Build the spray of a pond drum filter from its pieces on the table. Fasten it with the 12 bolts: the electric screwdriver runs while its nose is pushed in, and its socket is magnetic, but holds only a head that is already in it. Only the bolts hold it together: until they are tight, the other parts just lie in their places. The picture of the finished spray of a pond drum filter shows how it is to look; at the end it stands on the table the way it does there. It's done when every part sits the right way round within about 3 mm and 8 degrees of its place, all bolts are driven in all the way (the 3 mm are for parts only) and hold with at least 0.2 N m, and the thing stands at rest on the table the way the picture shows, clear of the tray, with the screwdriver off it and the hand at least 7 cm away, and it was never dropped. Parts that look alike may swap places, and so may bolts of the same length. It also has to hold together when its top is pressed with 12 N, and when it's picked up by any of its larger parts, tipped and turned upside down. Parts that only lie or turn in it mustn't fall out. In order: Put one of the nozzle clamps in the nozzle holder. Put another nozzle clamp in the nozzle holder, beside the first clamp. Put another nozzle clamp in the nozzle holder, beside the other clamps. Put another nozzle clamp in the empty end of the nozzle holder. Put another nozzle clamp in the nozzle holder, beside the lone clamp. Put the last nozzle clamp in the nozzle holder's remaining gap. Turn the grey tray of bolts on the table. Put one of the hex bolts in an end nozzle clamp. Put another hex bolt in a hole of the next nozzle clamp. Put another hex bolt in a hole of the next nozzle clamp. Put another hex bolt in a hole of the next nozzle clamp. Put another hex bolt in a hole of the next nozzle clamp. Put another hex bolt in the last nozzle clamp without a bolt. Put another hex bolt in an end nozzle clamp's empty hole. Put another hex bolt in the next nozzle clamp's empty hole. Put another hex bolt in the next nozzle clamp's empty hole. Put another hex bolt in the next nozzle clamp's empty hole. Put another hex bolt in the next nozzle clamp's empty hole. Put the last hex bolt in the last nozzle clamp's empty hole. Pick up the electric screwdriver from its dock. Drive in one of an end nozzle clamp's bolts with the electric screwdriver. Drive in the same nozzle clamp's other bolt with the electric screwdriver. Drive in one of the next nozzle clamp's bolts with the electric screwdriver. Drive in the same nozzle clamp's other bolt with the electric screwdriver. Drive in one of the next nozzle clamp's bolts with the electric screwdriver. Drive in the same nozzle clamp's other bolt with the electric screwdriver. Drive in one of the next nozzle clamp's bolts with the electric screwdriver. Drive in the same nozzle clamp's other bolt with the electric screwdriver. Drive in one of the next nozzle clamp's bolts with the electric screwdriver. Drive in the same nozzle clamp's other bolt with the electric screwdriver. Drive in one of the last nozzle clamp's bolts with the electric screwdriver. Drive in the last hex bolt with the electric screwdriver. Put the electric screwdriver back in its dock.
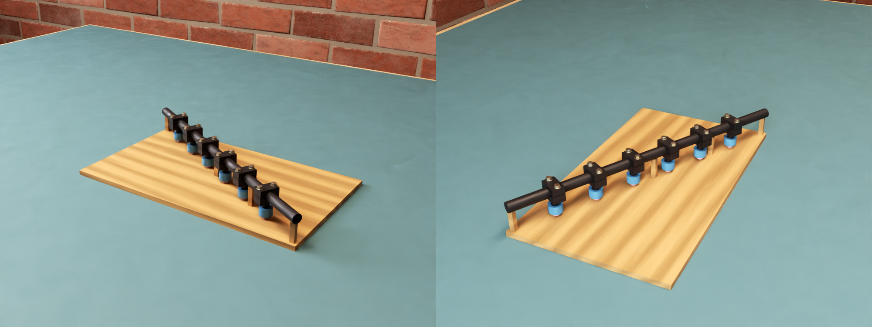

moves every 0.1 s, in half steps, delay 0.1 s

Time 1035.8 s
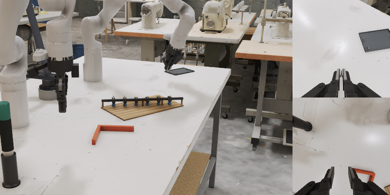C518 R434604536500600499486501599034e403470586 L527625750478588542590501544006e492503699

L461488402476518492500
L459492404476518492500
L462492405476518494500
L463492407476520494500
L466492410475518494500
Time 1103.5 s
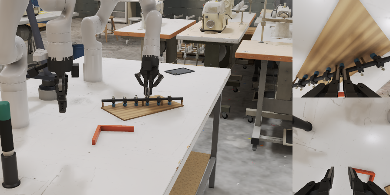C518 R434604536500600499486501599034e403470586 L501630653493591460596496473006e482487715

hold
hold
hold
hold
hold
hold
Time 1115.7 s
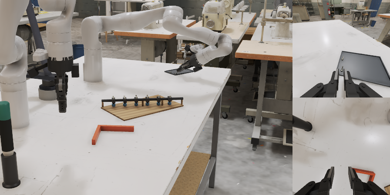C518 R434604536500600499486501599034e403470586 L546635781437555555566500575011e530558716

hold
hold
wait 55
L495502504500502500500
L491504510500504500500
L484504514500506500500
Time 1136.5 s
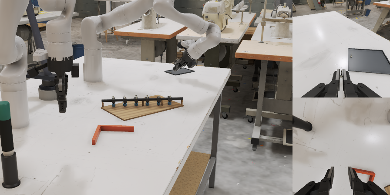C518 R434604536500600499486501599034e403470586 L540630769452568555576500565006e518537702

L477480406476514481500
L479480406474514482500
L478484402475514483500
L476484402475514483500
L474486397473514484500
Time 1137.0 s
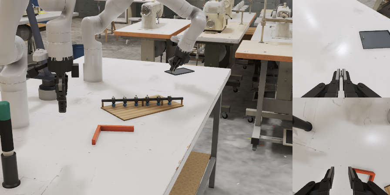C518 R434604536500600499486501599034e403470586 L534626745471585543584501555006e498513694

L474484399473514484500
L473488401474514486500
L476490402472514487500
L478490402472514487500
L476488398472514487500
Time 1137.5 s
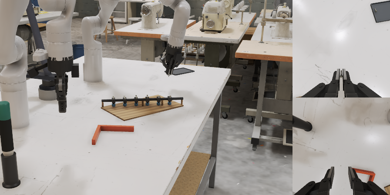C518 R434604536500600499486501599034e403470586 L527623719488596524590501543006e479496696

L474490399471514489500
L475490405471514489500
L475492405471514489500
L473492401469516492500
L473494401469514492500
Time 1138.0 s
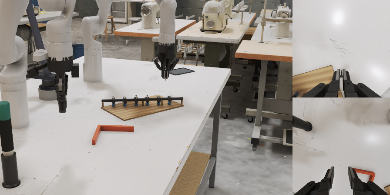C518 R434604536500600499486501599034e403470586 L520621693499600499595501531006e467486702

L475494401469514492500
L475498401470514494500
L479500406470514494500
L480506414471514496500
L484510425473510497500
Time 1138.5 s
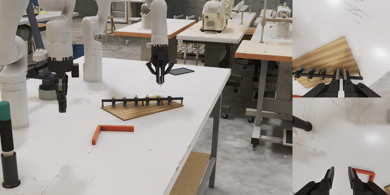C518 R434604536500600499486501599034e403470586 L514621667503596474598501517006e466482708

L488516443480508497500
L490520459486506497500
L495518474491504499500
L498516488
L503510497
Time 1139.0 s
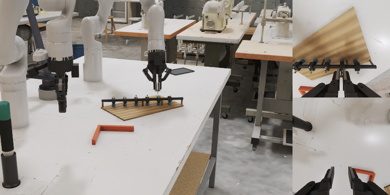C518 R434604536500600499486501599034e403470586 L511625655503592461599501511006e473484711

L502506499498500501500
hold
hold
hold
hold
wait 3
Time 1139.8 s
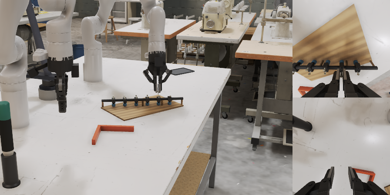C518 R434604536500600499486501599034e403470586 L511626655503592460599501511006e476485711

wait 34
L500502500
L500504500
L500508500
L501510502499500498500
L501510502
L501506502
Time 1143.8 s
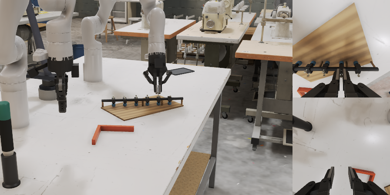C518 R434604536500600499486501599034e403470586 L511627655504591460599501511006e477486711

L502502499
hold
L500502500
L499502498
hold
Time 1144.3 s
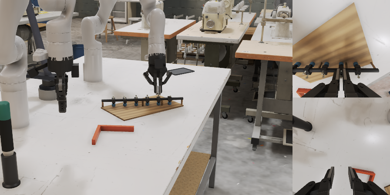C518 R434604536500600499486501599034e403470586 L512628655504591460599501511006e478486711

hold
hold
L501502497
hold
hold
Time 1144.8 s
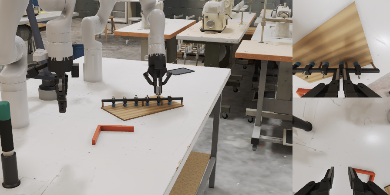C518 R434604536500600499486501599034e403470586 L512628655504591460599501511006e478487711

hold
hold
hold
hold
hold
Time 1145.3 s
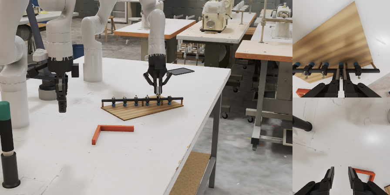C518 R434604536500600499486501599034e403470586 L512628654504591460599501511006e478487711

hold
hold
hold
hold
hold
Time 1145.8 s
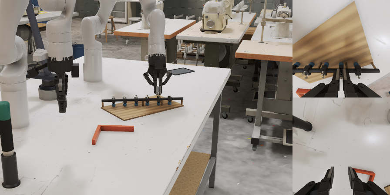C518 R434604536500600499486501599034e403470586 L512628654504591460599501511006e478487711

hold
hold
hold
hold
hold
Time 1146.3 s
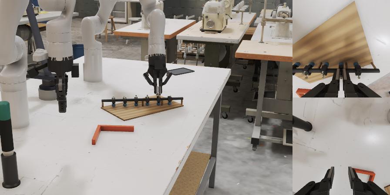C518 R434604536500600499486501599034e403470586 L512628654504591460599501511006e478487711

hold
hold
hold
hold
hold
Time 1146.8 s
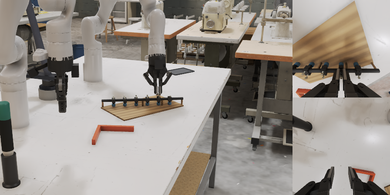C518 R434604536500600499486501599034e403470586 L512628654504591460599501511006e478487711

L500502500
L500504500
L500506500
L498506501
hold
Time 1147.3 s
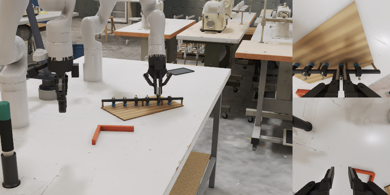C518 R434604536500600499486501599034e403470586 L512629654504591460599501511006e479487711

hold
hold
hold
L502500499
hold
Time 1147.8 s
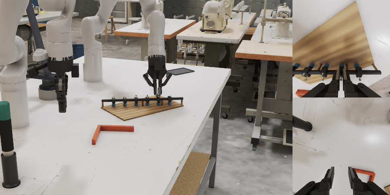C518 R434604536500600499486501599034e403470586 L511630654504591460599501511006e479487711

hold
L500500500
hold
hold
L500502500
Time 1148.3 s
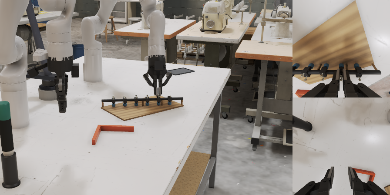C518 R434604536500600499486501599034e403470586 L511630654504591460599501511006e479487711

hold
hold
hold
hold
hold
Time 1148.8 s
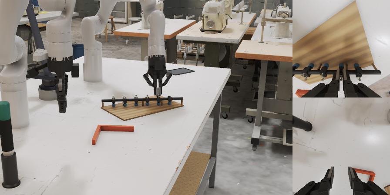C518 R434604536500600499486501599034e403470586 L511630654504591460599501511006e479487711

hold
hold
hold
hold
hold
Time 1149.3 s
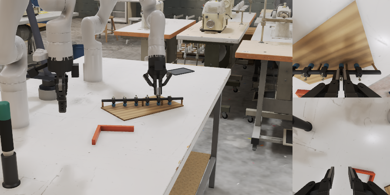C518 R434604536500600499486501599034e403470586 L511630654504591460599501511006e479487711

hold
hold
hold
hold
hold
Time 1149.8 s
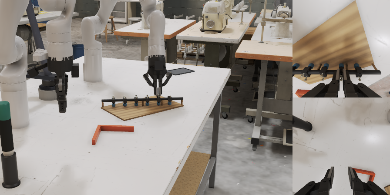C518 R434604536500600499486501599034e403470586 L511630654504591460599501511006e479487711

hold
hold
hold
hold
hold
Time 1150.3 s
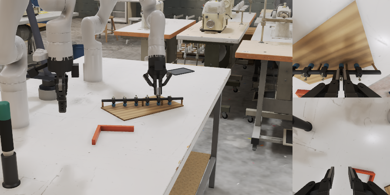C518 R434604536500600499486501599034e403470586 L511630654504591460599501511006e479487711

hold
hold
hold
hold
hold
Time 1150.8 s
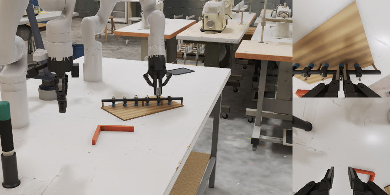C518 R434604536500600499486501599034e403470586 L511630654504591460599501511006e479487711

hold
hold
hold
hold
hold
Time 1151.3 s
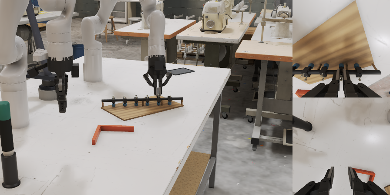C518 R434604536500600499486501599034e403470586 L511630654504591460599501511006e479487711

hold
hold
hold
hold
hold
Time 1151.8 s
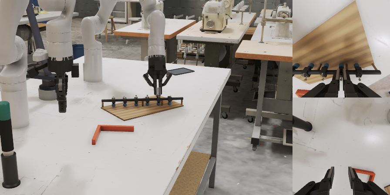C518 R434604536500600499486501599034e403470586 L511630654504591460599501511006e479487711

hold
hold
hold
hold
hold
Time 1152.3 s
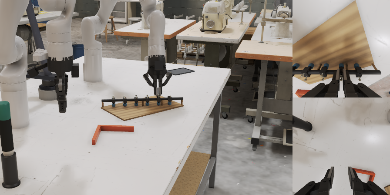C518 R434604536500600499486501599034e403470586 L511630654504591460599501511006e479487711

hold
hold
hold
hold
L500502500500500500505
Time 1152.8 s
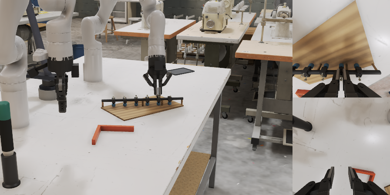C518 R434604536500600499486501599034e403470586 L511630654504591460599501511006e479487711

hold
hold
hold
hold
hold
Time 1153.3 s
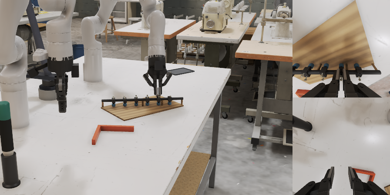C518 R434604536500600499486501599034e403470586 L512630654504591459599501511006e480487711

hold
hold
hold
hold
hold
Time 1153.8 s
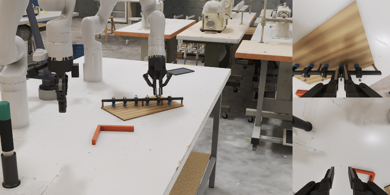C518 R434604536500600499486501599034e403470586 L511630655504591460599501511011e480488711

hold
hold
hold
hold
hold
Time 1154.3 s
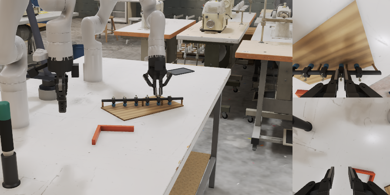C518 R434604536500600499486501599034e403470586 L511630654504591460599501511011e480488711

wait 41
L500496500
L500492500
L501486504502498499500
L503482514504498501500
L506478528509496501500
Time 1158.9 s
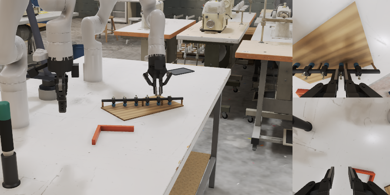C518 R434604536500600499486501599034e403470586 L512628655504592460599500512011e478487711

L512478545513492502500
L517480564518488504500
L520484586525484506500
L520490599530482506500
L522494603531480508500
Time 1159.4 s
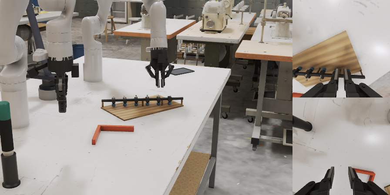C518 R434604536500600499486501599034e403470586 L515623669505596473598501520011e468483709

L524498604531480508500
L524498602531480510500
L523500600532482512500
L525502599532482512500
L523506600530480513500
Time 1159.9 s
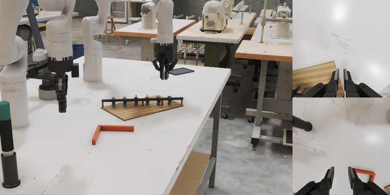C518 R434604536500600499486501599034e403470586 L521621694500600499593501537011e466485703

L522510598529480515500
L522510598529480515500
L522508596529482515500
L523506600528482518500
L523506605526480518500
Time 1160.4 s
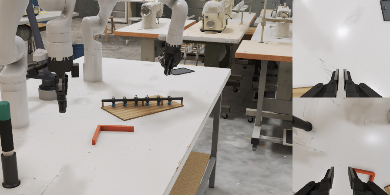C518 R434604536500600499486501599034e403470586 L526623720486596522585500552011e478496696

L523508605526480518500
L522508605526482518500
L522512603524482521500
L520518603523480522500
L520522599521480522500
